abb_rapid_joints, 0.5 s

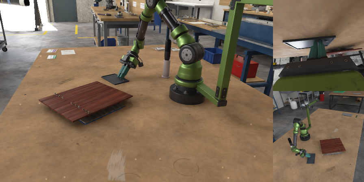R joints 56 42 -15 108 39 74 -169, 271 -293 21, 55 39 -74, -57 82 0, 6. Camera 472 911 459, -22 -89 -40, -97 23 2
MoveAbsJ [56.1,41.6,-15.1,108.5,39.5,74.5,-169.2], vmax, fine, tool0;
g_MoveTo 6.1;

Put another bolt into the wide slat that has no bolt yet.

MoveAbsJ [47.4,36.7,-14.9,104.6,26.2,76.1,-163.0], vmax, fine, tool0;
g_MoveTo 0.0;
